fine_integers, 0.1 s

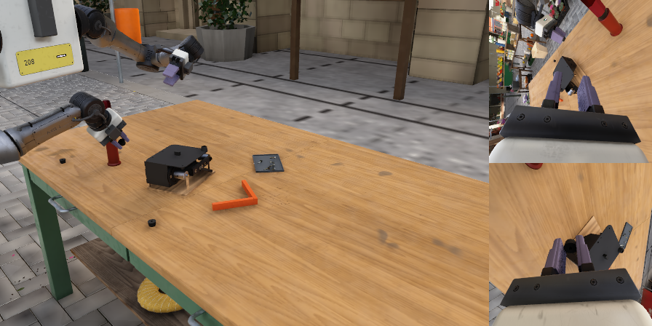R 359 -8 907, -1 64 -77, 38 72 58, 21. L 333 301 1039, -1 -88 -48, -35 45 -82, 29. Base. Camera 1286 -961 1363, -42 82 -39, 89 45 -2
35867,-777,90742,-5460,-27770,-9916,2062,33334,30089,103875,4517,-25121,14859,2949,0,0,0

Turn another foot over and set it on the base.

34989,3824,93826,-6625,-24350,-13680,0,33801,25146,101887,5057,-21563,17829,2949,2,-1,3
